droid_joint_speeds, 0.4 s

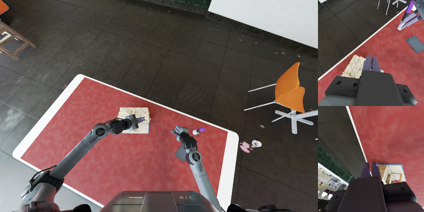R joints -30 3 -13 111 2 -46 116, 353 -144 219, 56 16 -82, -81 33 -49, 10. L joints 0 43 -32 111 -38 -22 15, 403 116 305, 39 -61 -69, -92 -31 -25, 6. Torso joints 702. Base. Head 0 69. Camera 216 0 1049, 36 0 -93, 0 -100 0

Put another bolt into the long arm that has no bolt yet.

[-0.01, -0.05, 0.11, -0.27, 0.27, -0.27, 0.07, 0.90, -0.07, 0.04, 0.04, -0.04, -0.17, -0.44, 0.58, 1.00, 0.000, 0.000, 0.000, 0.000, 0.00, 0.00]
